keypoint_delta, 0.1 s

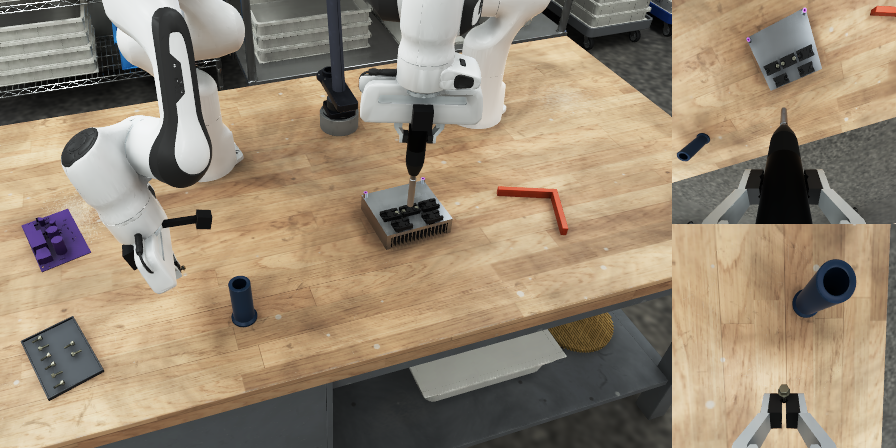R -286 805 757, 34 94 0, 28 -11 -95, 3. L 141 617 894, 0 100 1, 100 0 -4, 34. Camera 917, 0 68 74, 100 0 0

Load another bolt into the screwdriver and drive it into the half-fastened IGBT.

R536496512524490507523489497 L504492482466500500533500497
